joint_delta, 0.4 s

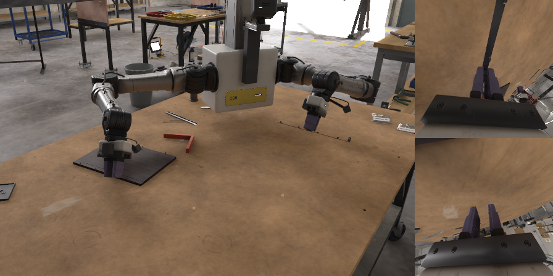R joints 72 95 -75 98 72 -58 -126, 455 -664 79, 51 -25 -83, 65 73 18, 20. L joints 86 30 -71 108 83 -78 107, 521 28 167, 26 -43 -87, 43 -75 50, 7. Torso joints 133. Base. Camera 1528 -790 705, -83 35 -43, 38 93 2

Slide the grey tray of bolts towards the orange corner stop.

R492520491422420520527500 L504499502498504497500493 T496 B500500500
